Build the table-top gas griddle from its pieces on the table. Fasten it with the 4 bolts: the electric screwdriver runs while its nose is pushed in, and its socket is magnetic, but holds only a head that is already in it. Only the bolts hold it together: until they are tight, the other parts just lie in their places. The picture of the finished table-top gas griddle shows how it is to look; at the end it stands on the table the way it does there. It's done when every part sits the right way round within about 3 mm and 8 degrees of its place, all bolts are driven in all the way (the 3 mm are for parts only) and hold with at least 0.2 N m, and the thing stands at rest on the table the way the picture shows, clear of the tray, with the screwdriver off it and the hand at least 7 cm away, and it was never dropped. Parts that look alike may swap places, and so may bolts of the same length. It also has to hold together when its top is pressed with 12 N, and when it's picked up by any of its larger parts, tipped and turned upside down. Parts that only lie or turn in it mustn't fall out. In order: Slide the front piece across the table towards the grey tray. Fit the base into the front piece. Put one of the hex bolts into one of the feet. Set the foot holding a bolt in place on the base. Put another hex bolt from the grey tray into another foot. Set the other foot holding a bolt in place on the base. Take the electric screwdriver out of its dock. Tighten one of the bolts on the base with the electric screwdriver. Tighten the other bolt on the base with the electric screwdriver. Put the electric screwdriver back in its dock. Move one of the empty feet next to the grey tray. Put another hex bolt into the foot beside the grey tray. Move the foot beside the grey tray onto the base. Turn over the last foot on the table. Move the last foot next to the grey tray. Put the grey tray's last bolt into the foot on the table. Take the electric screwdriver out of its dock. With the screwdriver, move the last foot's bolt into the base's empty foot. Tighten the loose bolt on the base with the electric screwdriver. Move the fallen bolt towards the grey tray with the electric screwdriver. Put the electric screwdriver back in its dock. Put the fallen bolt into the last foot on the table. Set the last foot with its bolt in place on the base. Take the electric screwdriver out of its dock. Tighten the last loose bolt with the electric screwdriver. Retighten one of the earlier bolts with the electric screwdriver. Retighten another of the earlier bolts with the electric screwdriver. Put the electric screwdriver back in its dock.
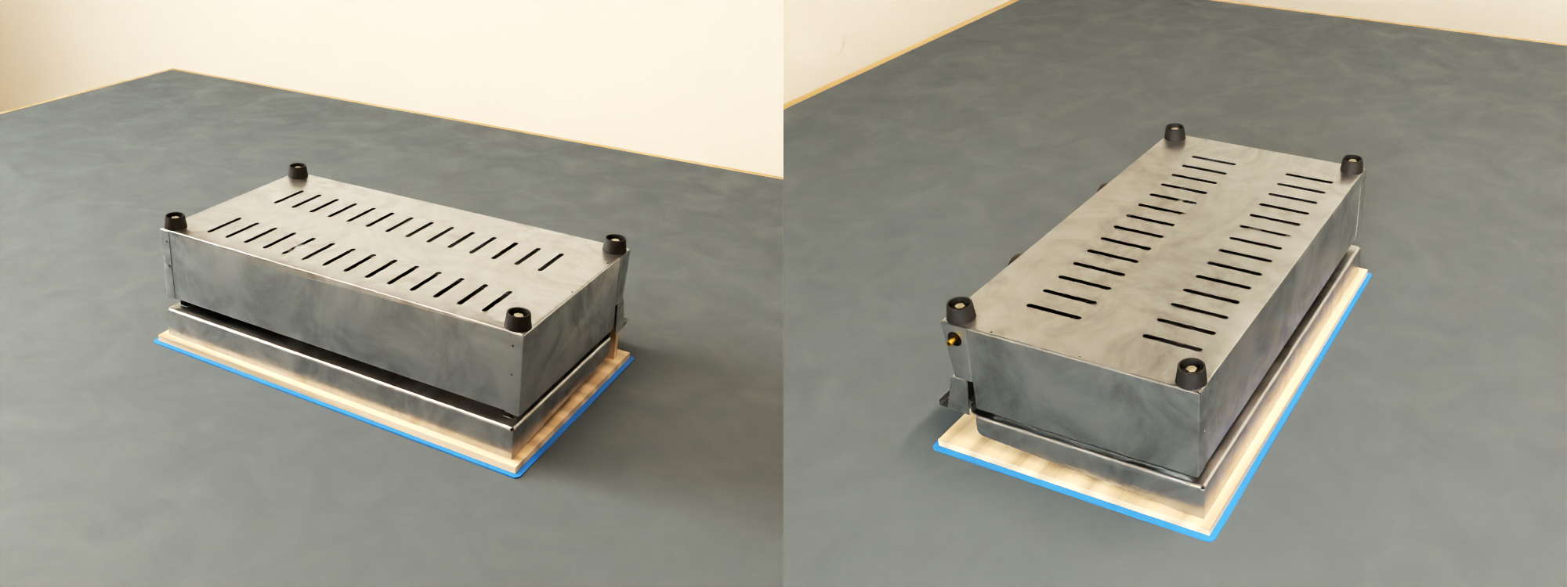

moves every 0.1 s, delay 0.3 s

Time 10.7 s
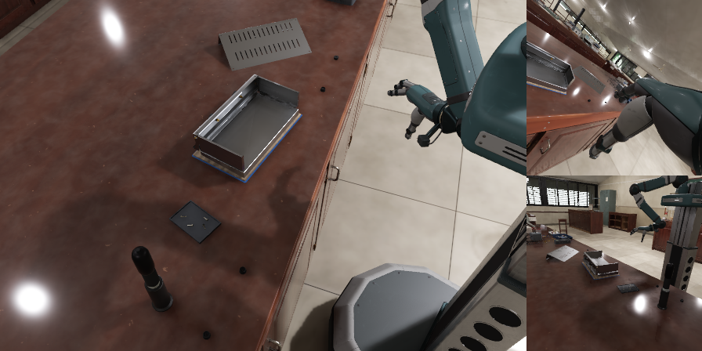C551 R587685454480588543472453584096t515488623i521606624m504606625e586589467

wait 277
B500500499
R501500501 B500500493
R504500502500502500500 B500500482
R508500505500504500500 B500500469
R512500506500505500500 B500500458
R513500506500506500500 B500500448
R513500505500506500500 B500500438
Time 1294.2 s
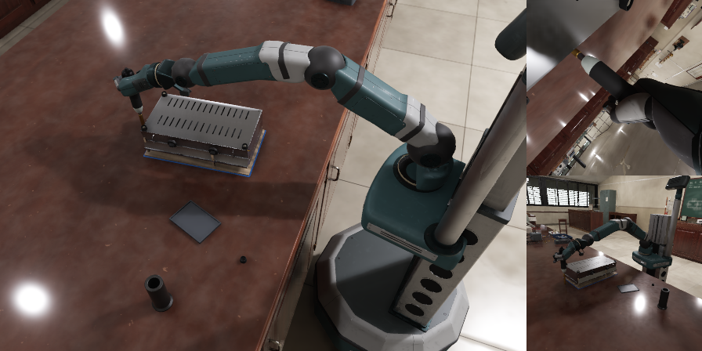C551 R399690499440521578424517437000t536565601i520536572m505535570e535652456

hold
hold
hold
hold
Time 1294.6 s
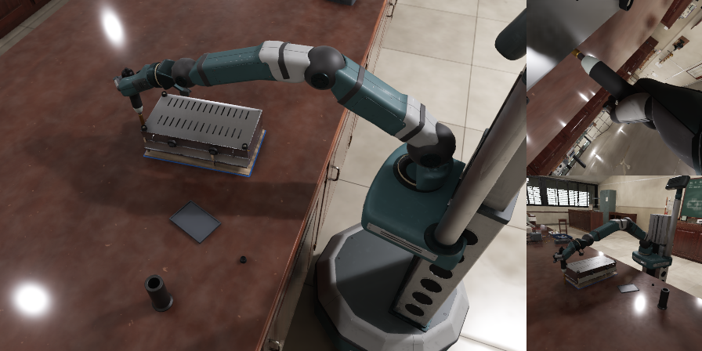C551 R399690499440521578424517437000t536565601i520536572m505535570e535652456

hold
hold
hold
hold
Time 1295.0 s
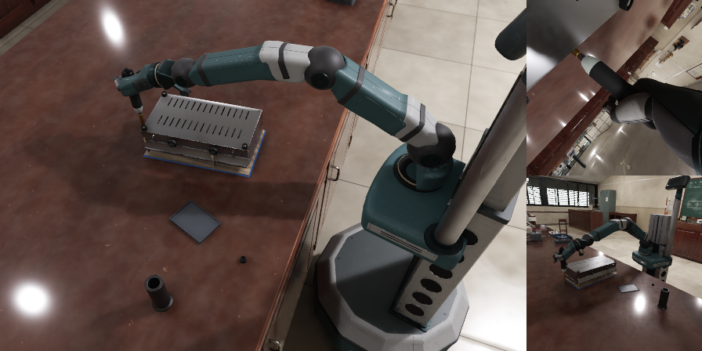C551 R399690499440521578424517437000t536565601i520536572m505535570e535652456

hold
hold
hold
hold
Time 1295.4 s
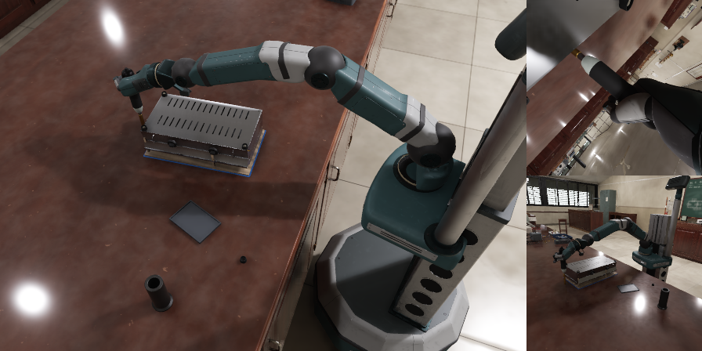C551 R399690499440521578424517437000t536565601i520536572m505535570e535652456

hold
Rm501510483
hold
hold
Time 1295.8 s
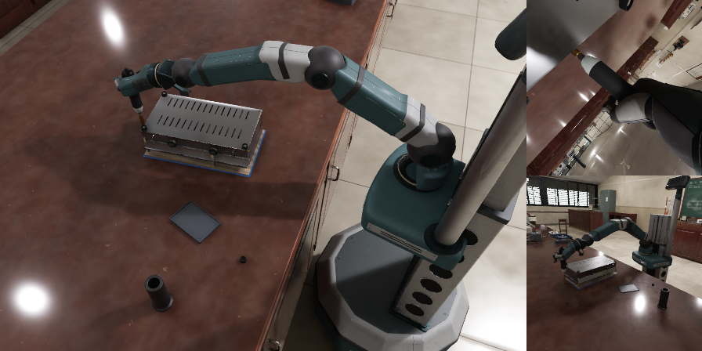C551 R399690499440521578424517437000t536565601i520536572m505535570e535652456

hold
hold
hold
hold
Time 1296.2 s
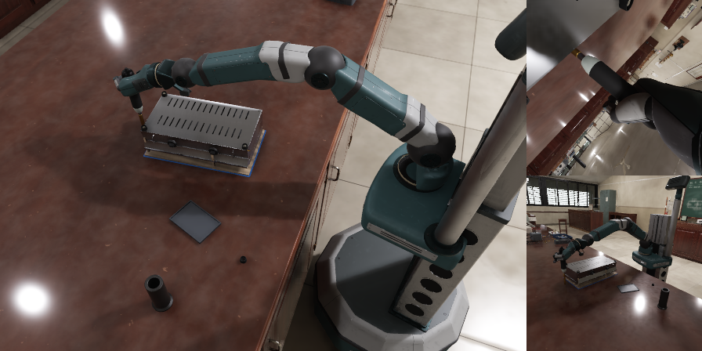C551 R399690499440521578424517437000t536565601i520536572m506535570e535652456

hold
hold
hold
hold
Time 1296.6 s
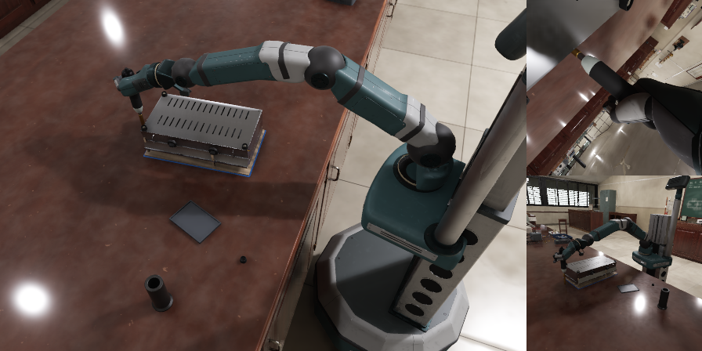C551 R399690499440521578424517437000t536565601i520536572m506535570e535652456

hold
R500499496500499500500
R498499488500498500500
R495499481499497499500m500510483
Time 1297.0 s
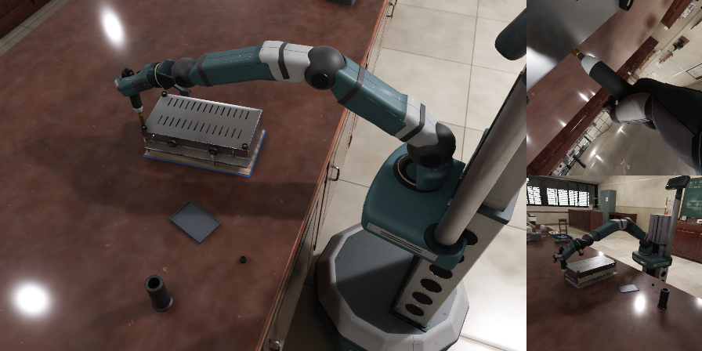C551 R399690499440521578424517437000t536565601i520536572m506535570e535652456

R494499479499497499500
R494499479500497500500
R494499478500497500500
R494499477499497500500
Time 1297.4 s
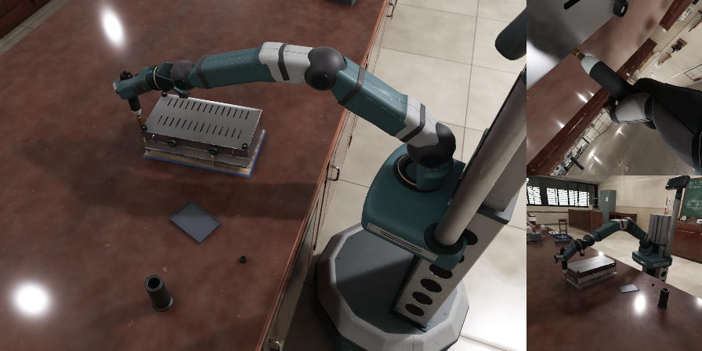C551 R398690493438521576426517435000t536565601i520536572m505535570e535652453

R494499478499497500500
R494499478500497500500
R494499478500497499500
R495499478499497499500
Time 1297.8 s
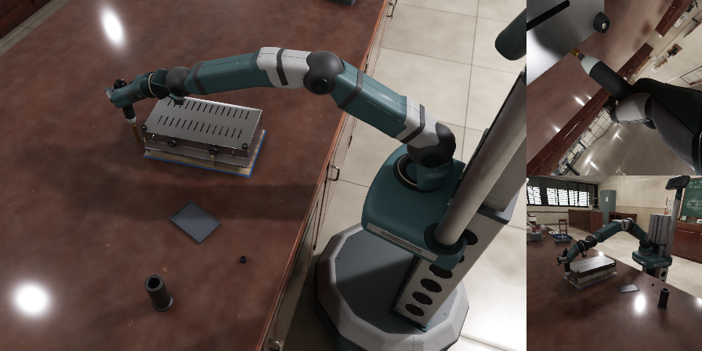C551 R395690485435520573428516432000t536565601i520536572m505535570e534652450

R496499477499497500500
R499499476500497500500
R501499477500497500500
R504498477499497499500
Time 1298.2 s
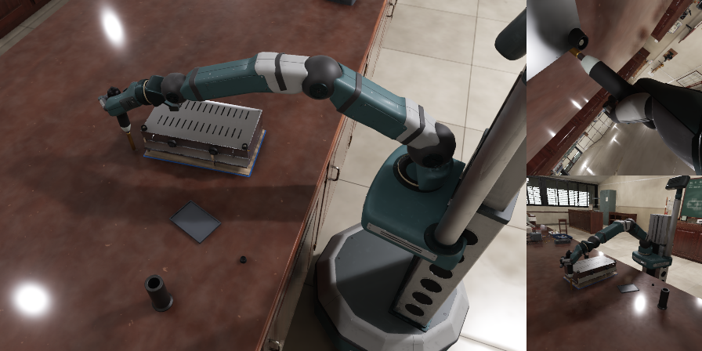C551 R393690477432520571431517429000t536565601i520536572m505535570e533653447

R507499477499497499500
R509499479499497499500m501510484
R511499480500497500500
R513499481500497500500i501508482
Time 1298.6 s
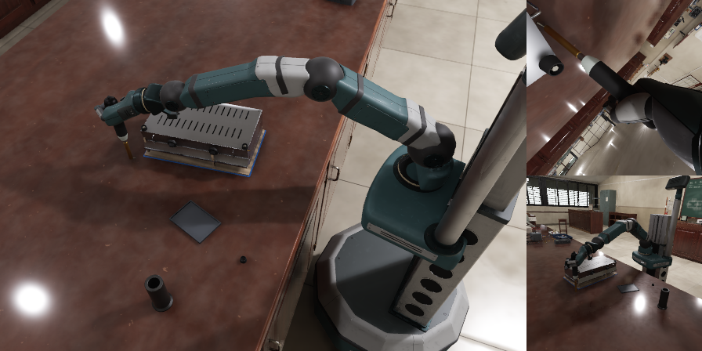C551 R393690467429520568435517426000t536565601i520536572m505535570e534650444

R514498481
R514499482499497499500
R513500482
R513500483499497499500
